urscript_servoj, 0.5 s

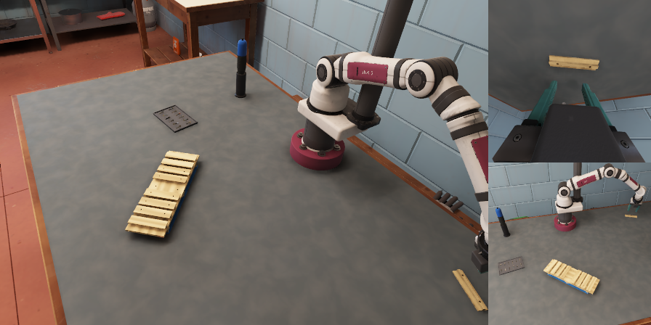R joints -80 62 65 17 59 69, -9 558 40, -39 18 -90, -42 -91 0, 50. Camera 667 580 685, -42 -63 -66, -85 53 4
servoj([-1.4028, 1.0824, 1.1340, 0.2940, 1.0356, 1.2074])
rq_move(94)

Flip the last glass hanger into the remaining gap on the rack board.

servoj([-1.3993, 1.0902, 1.1370, 0.3125, 1.0252, 1.1908])
